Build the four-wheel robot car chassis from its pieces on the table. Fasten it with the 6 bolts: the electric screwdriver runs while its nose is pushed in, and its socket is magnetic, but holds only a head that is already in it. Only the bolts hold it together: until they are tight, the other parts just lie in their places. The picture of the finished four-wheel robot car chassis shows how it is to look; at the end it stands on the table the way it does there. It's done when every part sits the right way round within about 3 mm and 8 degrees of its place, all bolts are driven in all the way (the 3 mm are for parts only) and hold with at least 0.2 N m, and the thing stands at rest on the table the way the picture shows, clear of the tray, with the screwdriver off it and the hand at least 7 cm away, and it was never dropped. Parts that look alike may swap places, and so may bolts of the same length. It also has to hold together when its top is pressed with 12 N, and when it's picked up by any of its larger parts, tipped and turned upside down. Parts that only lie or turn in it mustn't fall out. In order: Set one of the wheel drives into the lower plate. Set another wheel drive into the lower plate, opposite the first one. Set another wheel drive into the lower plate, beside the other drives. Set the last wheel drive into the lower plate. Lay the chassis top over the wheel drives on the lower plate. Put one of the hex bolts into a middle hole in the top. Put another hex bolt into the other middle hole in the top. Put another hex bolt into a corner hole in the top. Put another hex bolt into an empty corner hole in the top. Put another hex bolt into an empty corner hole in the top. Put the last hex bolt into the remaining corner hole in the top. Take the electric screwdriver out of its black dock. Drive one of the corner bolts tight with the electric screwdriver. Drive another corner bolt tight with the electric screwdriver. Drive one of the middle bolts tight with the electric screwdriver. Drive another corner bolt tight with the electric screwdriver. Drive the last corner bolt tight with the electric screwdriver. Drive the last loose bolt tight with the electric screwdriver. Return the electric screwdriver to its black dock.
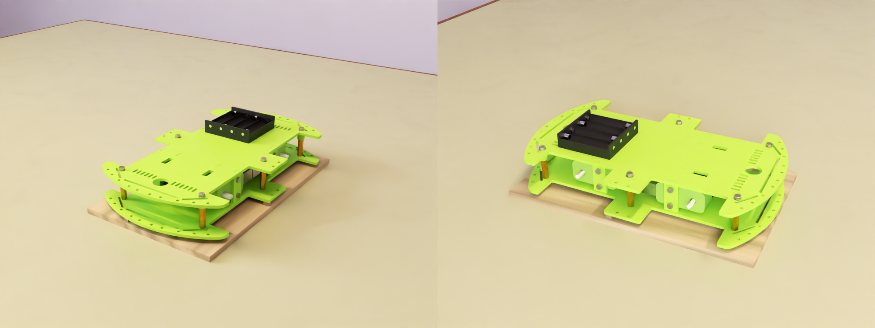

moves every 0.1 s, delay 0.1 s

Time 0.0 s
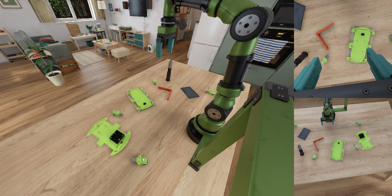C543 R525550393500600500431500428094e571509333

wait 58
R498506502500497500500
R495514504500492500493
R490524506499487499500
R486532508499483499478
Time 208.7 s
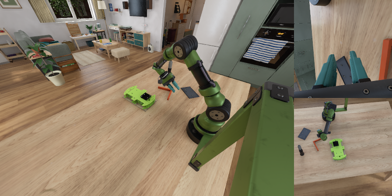C543 R559616395561569461436572527029e541529359

R524507507516524506500
R524507507516523506500
R523506507516523507500
R522505508516524507500
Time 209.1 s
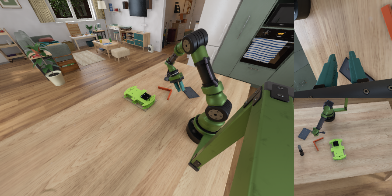C543 R570619398539583461446556563026e550524359

R522505509516524506500
R522504508515524506500
R523503508515524506500
R524503509516524505500
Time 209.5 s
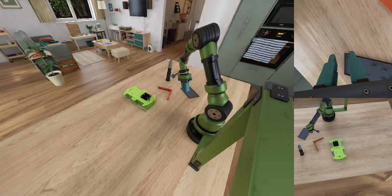C543 R578621401521593469467536587026e556521358

R524503509516523505500
R523503510516523506500
R521507510514522505500
R518515508512519504500
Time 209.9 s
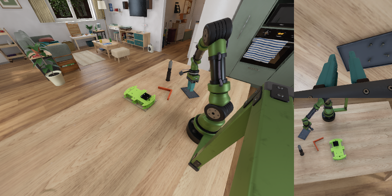C543 R589623405503599490503510599026e565517355

R513521505509513502500
R506523502504506501500
R502518500
R500509499500500500500
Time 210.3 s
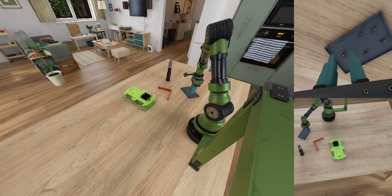C543 R594632407500600500518501598026e566519361

hold
R499500500
hold
hold
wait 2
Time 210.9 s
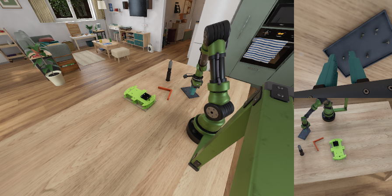C543 R594633407500600500518500598026e566519361

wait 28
R500501500500500500486
R500504500
R500507500
R500508500
R500508500
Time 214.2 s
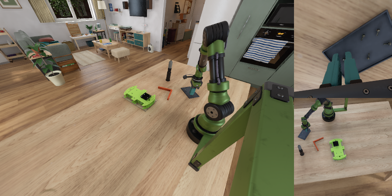C543 R594635407500600500518500598012e566521363

R500507500501500500500
R500507500
R499505500
R499503500
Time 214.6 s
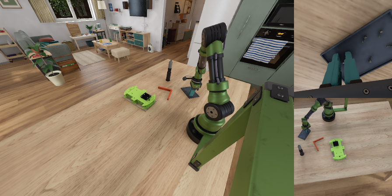C543 R594638407500600500518500598012e566522364

R500501500
hold
hold
R500500500500500500488
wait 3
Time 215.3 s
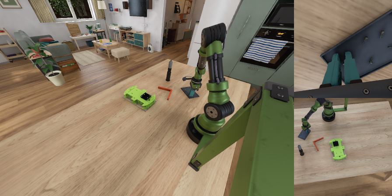C543 R594639407500600500518500598012e566522364

hold
hold
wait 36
R500495500
R500486501
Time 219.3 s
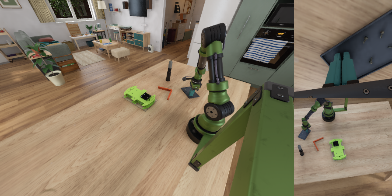C543 R594638407500600500518500598006e566521364

R494479502499498502500
R484476502497496505500
R471480503495493509500
R457489504493490513500
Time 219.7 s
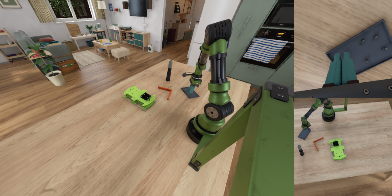C543 R587629408493600497512504599006e567518359

R449495505492488515500
R447496504492488517500
R447495503492488518500
R446494503492488518500
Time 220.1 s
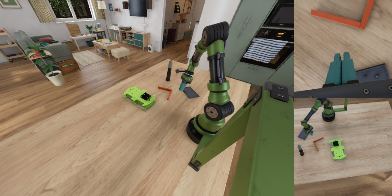C543 R565626410471594482492516598006e566521364

R446495503492487517500
R447495502492487517500
R448495500492487518500
R447494499492488519500
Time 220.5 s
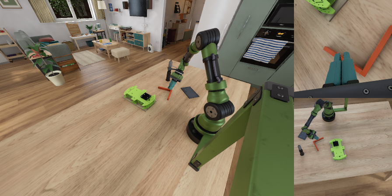C543 R545624411456583467471522593006e564526370

R447494497491488519500
R448493495492488519500
R449491493493488520500
R450488493493489522500
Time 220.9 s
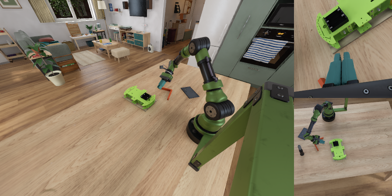C543 R519621410442561446445520581006e562537381

R452487495492489523500
R456487499491488524500
R463492502491489523500
R470500502492492519500
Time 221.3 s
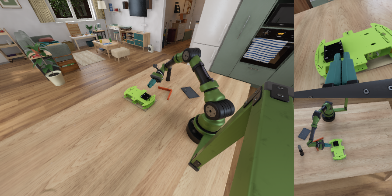C543 R500616409437532429427506568006e561554390

R478509500495495513500
R488516497498497506500
R496515497
R499508498
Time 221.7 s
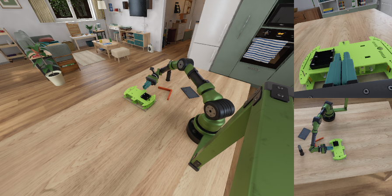C543 R494620409438521425423500564006e559564394

hold
hold
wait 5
R500501500
R499502501500500501500
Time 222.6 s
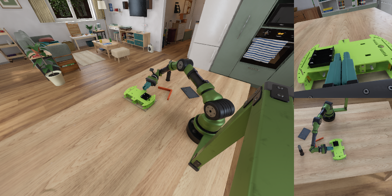C543 R494621409438522425423501564006e558565394

R499502501
R499502501
R500503500
R500503500
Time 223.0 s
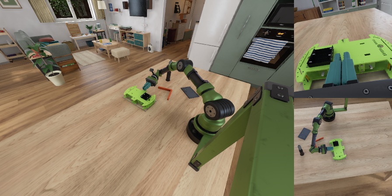C543 R494622409438521425423500564006e558567394

R500503500
R500502500
R500502500
R499501499
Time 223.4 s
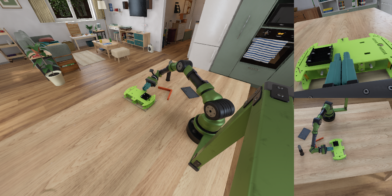C543 R494623409438521425423500564006e558567395

R499501499
R501500500
R502500501
R501500502
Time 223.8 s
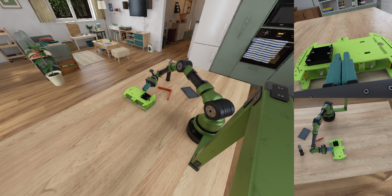C543 R494624409438521425423500564006e558567395

R499501502
R499501501
R500500500500501500500
R500501500
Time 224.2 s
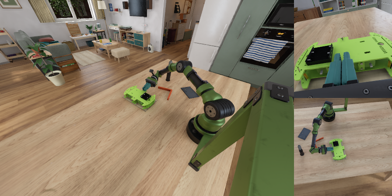C543 R494624409438521425423500564006e558568395

hold
hold
hold
hold
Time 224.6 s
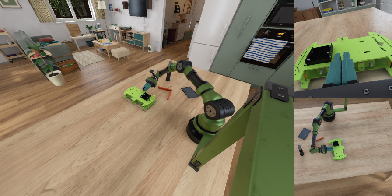C543 R494624409437521425423500564006e558568395

hold
hold
hold
hold
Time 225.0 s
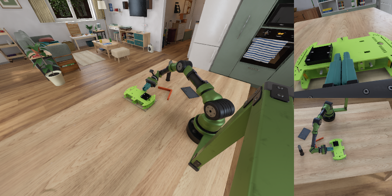C543 R494624409437521425423500564006e558568395

hold
R500501500
R500501500500500500515
R500501500500500500508
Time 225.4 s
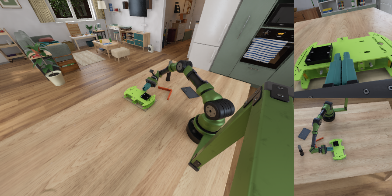C543 R494624409437520425423500564006e558568395

hold
hold
hold
hold
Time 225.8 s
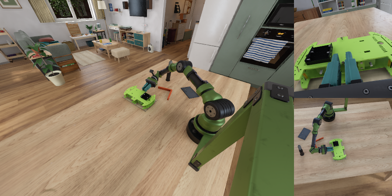C543 R494624409437521425423500564014e558568395

hold
hold
hold
hold
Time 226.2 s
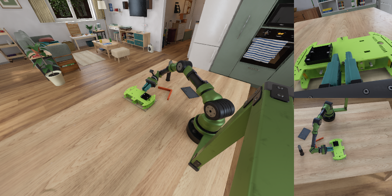C543 R494624409437521425423500564014e558568395

hold
hold
hold
hold
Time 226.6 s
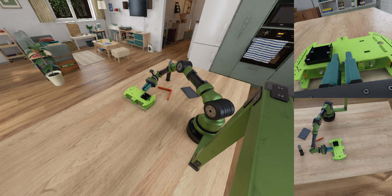C543 R494624409437521425423500564014e558568395

hold
hold
hold
hold
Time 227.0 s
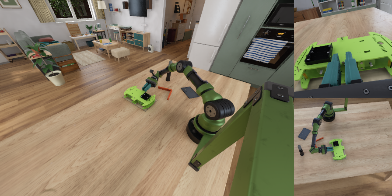C543 R494624409437521425423500564014e558568395

hold
hold
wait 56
R502496502
R504489504
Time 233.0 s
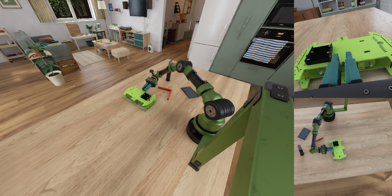C543 R494624409437521425423500564014e558568395

R509482506503498500500
R516479505507495500500
R524486500512491500504
R530499492518486499500
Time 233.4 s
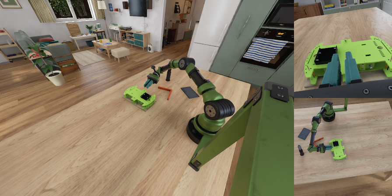C543 R501617411442529423419494559014e561561394

R536508488522483499500
R542511489523482500500
R547511493522480501504
R549509498521479501500
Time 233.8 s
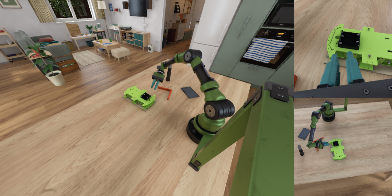C543 R515620406460551424409481536022e564551390

R550508503520478500503
R553507508519477500500
R554507511517476501500
R553508513515476501500
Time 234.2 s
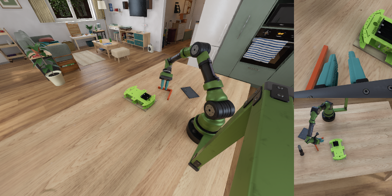C543 R537623408483572433403475498025e569541385

R552508513515477500500
R553506513515477501500
R554502512515478502504
R554499510516478502500
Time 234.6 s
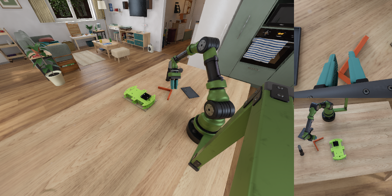C543 R563626413504587451412479457025e577533379

R553497509516479502500
R553496508516479502500
R552496507516479501504
R551495506516478501497e507480472
